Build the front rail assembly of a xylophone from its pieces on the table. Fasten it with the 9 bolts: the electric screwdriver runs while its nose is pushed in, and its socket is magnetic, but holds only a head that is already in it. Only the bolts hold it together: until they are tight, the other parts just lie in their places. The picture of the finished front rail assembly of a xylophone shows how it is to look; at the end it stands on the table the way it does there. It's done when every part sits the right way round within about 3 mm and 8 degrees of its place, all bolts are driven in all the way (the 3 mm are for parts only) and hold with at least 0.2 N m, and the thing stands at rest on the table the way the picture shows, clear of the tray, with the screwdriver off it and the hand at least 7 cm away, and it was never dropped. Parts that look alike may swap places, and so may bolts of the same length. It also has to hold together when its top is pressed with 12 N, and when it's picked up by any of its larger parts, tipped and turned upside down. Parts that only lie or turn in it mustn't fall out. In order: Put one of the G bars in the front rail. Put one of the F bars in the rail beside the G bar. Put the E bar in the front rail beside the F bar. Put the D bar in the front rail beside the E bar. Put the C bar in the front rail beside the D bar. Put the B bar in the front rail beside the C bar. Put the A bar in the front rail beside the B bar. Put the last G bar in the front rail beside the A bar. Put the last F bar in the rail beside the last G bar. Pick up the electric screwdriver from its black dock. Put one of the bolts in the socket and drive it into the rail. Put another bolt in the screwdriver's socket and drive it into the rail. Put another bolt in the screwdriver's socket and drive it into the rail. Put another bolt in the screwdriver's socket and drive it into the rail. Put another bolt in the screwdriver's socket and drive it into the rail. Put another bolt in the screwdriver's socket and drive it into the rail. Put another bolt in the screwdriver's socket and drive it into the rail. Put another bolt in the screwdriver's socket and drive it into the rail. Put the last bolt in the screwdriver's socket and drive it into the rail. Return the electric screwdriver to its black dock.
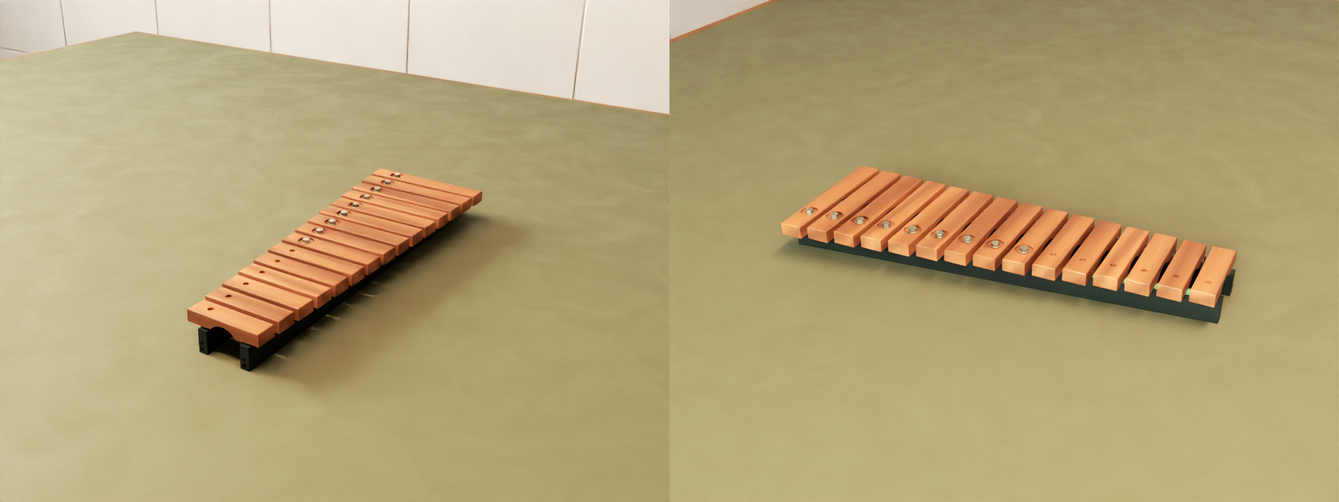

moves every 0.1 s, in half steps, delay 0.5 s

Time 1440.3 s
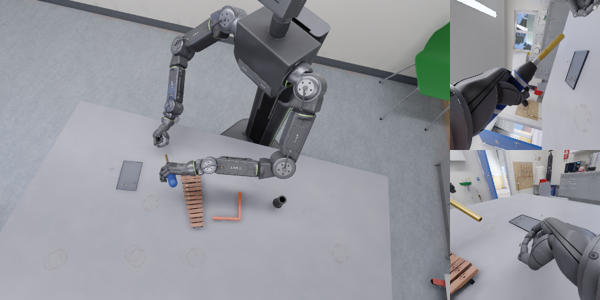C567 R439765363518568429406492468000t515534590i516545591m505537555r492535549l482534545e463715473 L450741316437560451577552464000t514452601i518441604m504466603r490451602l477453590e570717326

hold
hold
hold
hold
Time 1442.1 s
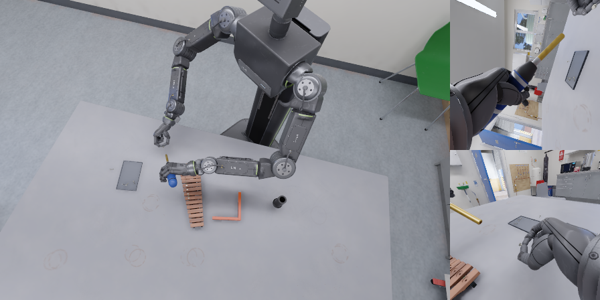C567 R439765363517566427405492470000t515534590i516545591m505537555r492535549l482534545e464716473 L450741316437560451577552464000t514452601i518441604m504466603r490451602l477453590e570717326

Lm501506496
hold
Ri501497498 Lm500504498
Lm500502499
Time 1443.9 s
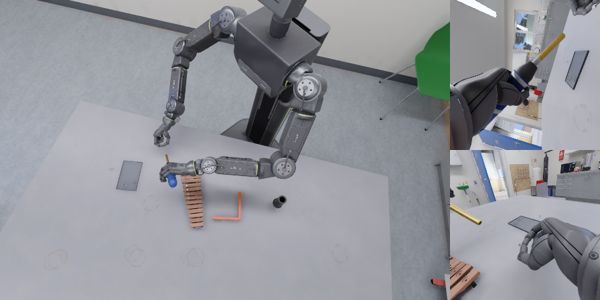C567 R439765363517566427405492470000t515534590i516544591m505537555r492535549l482534545e464716473 L450741316437560451577552464000t514452600i518441604m504465604r490451602l477452590e570717326

Lm500503499
L501500504501498498500
Rt500502500 L497508513506494490500
L493518520510490481500t498489495m500503499
L489526530511488472500
Rt500503499i500497498 L488530532514486467500
Rt500504498i500498500 L488532534516486465500t497487493
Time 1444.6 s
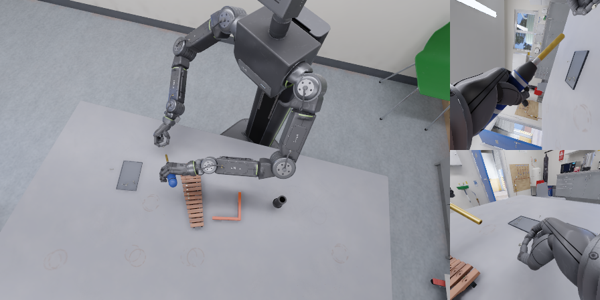C567 R439765363517566427405492470000t515534590i516544591m505537555r492535549l482534545e464716473 L450741316437560451577552464000t514452600i518441604m504466603r490451602l477453590e570717326

L489534536514486465500m500504498
L504492499499502502500
Ri500497499 Lt498489494m500506496
Rt500503498 Lm502507495
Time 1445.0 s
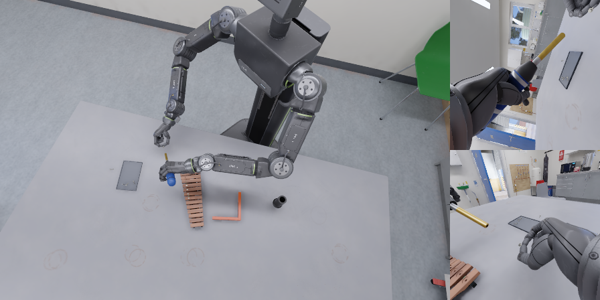C567 R439765363517566427405492470000t515534591i517544590m505537555r492535549l482534545e464716473 L449744318445567451583546470000t515453601i518441604m505465604r490451602l477453590e567715325

hold
Lm501504498
Rt500504498
Ll499500500
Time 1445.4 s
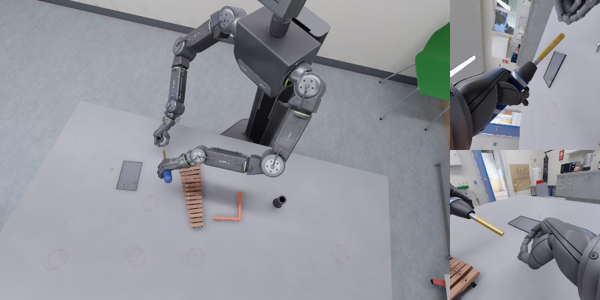C567 R439765363517566427405492470000t515535590i516543591m505537555r492535549l482534545e464716473 L447749323459578452591534478000t513452600i518441604m503465604r490451602l477453590e560712325

Lm501505497
L504496501
hold
Lm501504498l501500500
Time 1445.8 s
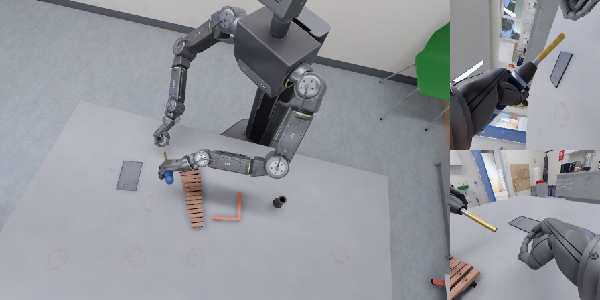C567 R439765363517566427405492470000t515535590i516543591m505537555r492535549l482534545e464716473 L448747320453573451588540474000t513452600i518441604m504467602r490451602l477453590e563713324

Rt500502498i500499499m500500501r500500501
Rt500497499i500504500m500500502r500498502l500500501
Rt500493500i499507500m500500506r500499505l501498503
Rt500493501i499508501r500499505
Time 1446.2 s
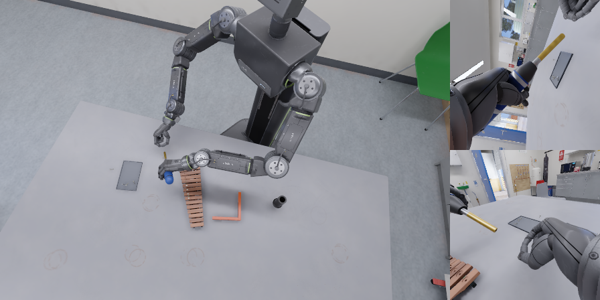C567 R439765363517566427405492470000t515535590i516543591m505537555r492535549l482534545e464716473 L448747321453573451588540474000t513451600i518441604m504467602r490451602l476452590e563713324

Ri499505501l500499503
Rm500500502
Rt500499500r500500502
Rr500500501l500500502 Lt500490495
hold
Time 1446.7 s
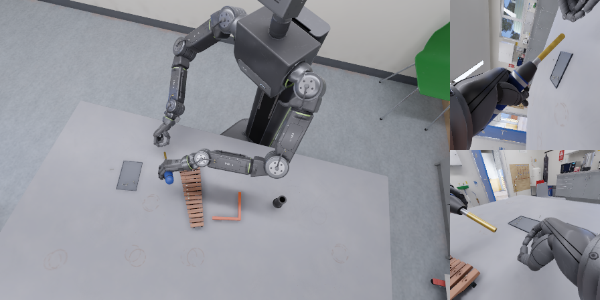C567 R439765363517566427405492470000t515531590i516548591m505536559r492534552l482533546e464716473 L448747321453573451588540474000t513451600i518441604m504467603r490451602l477452591e563713324

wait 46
Ll501501500
hold
hold
hold
hold
hold
hold
hold
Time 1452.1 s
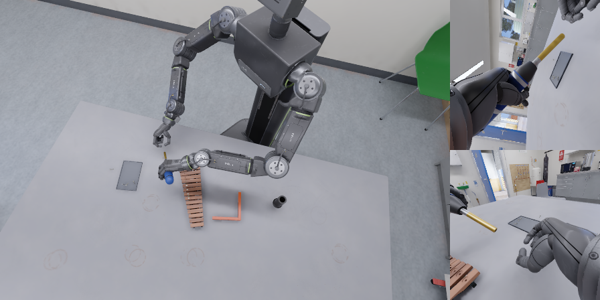C567 R439765363517566427405492470003t515528591i515551592m506536562r492534555l482533550e464716473 L448747321453573451588540474000t514452600i518441604m504467602r490451602l476452591e563713324

hold
hold
hold
hold
Ll499500500
hold
hold
hold
hold
Ll501500500
Lm501503498
hold
hold
hold
hold
hold
Lm501503499
hold
hold
Lm501504498
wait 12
R501494504
R499478511505496503500
R493456522508490506500
R490430540515484511500
R487408553520478515500
R486398566525474518500
R485400572528472520500
R486412574530472519500
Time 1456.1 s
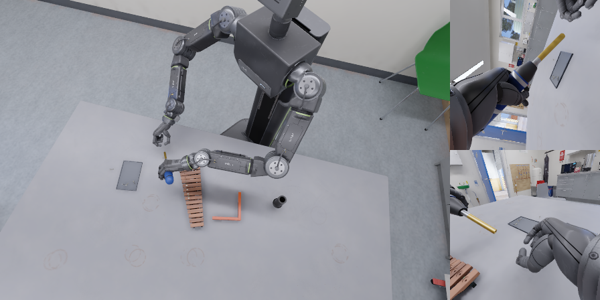C567 R439763364517567428405491469003t515528591i515551592m506536562r492534555l482533550e463715474 L448747320453573451588540474000t514452600i518441604m504466603r490451602l477452591e563713324

R485428572530470519500
R485450570530470519500
R484474568530470519500
R483500570530470519500
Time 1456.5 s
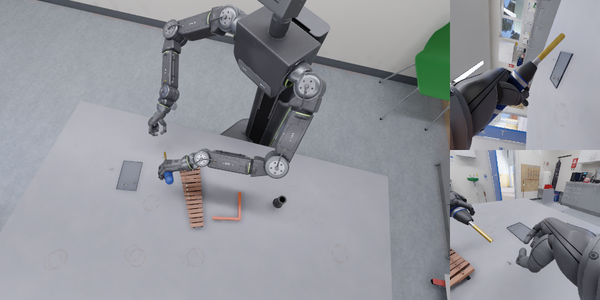C567 R436748373519577439411487456003t515528591i515551592m506536562r492534555l482533550e454700481 L448747321453573451588540474000t514452600i518441604m504466603r490451602l477452591e563713324

R483524570530470519500e502460522
R483550570530470519500
R484570568530470519500
R488588567530472519500
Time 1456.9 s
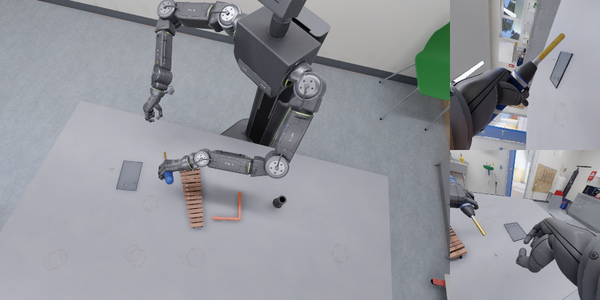C567 R433738386518588456421486440003t515528591i515551592m506536562r492534555l482533550e450683490 L448747321453573451588540474000t514452600i518441604m504466603r490451602l477452591e563713324

R488600565527474518500
R491606560525476516500
R491604554522478515500
R493586543520482513500
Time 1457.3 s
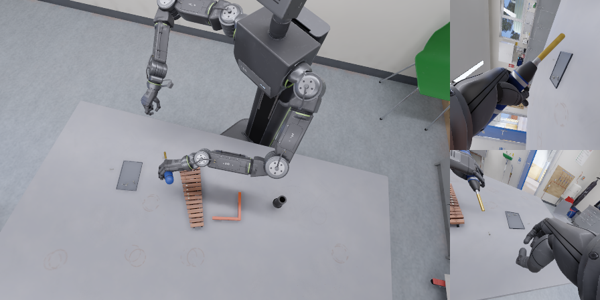C567 R430741397514595473433489426003t515528591i515551592m506536562r492534555l482533550e451675495 L448747321453573451588540474000t514452600i518441604m504466603r490451602l477452591e563713324

R496562534515486511500
R501534520
hold
hold
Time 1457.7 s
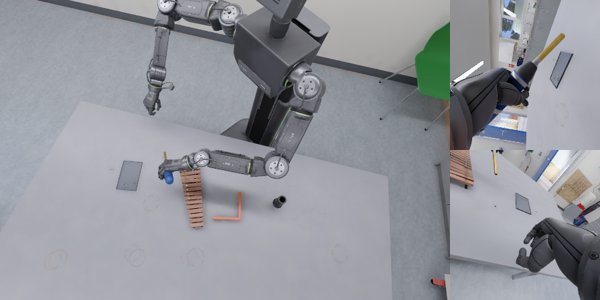C567 R427758408506599490447495415003t515528591i515551592m506536562r492534555l482533550e451677495 L448747321453573451588540474000t514452600i518441604m504466603r490451602l477452591e563713324

R502498500
hold
R502498500
hold
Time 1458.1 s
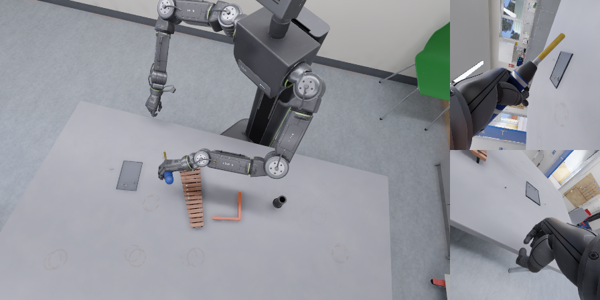C567 R425771415500600500456500410003t515528591i515551592m506536562r492534555l482533550e451681493 L448747321453573451588540474000t514452600i518441604m504466603r490451602l477452591e563713324

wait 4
B501496504
Lm501505497 B502490511
B503482519
L499498504500500500500 B504475526
Lm501504498 B506468534
B508462541
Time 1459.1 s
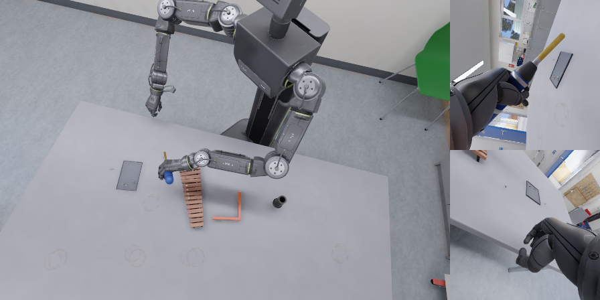C567 R425771415500600500456501410003t515528591i515551592m506536562r492534555l482533550e451681493 L448747321453573451588540474000t514452600i518441604m504466603r490451602l477452591e563713324

B509456548
B510451553
B512447558
B513443563
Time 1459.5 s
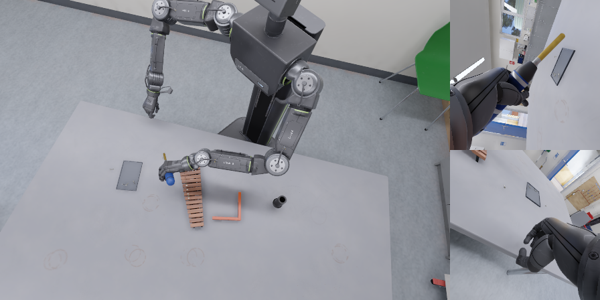C567 R422771413500600501459501409003t515528591i515551592m506536562r492534555l482533550e443681491 L449747319454573450589540478000t514452600i518441604m504467603r490451602l477452591e563713329

B514439567
B514436569
B515435571
B515434572
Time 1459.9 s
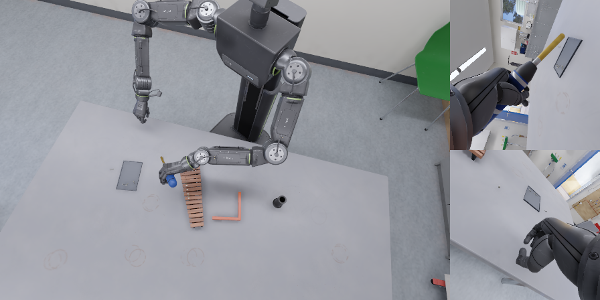C567 R410771404500600501473501404003t515528591i515551592m506536562r492534555l482533550e420681485 L450747315462573443591540491000t514452600i518441604m504467603r490451602l477452591e562713341

B515434572
B515435570
B514437569
B514439566
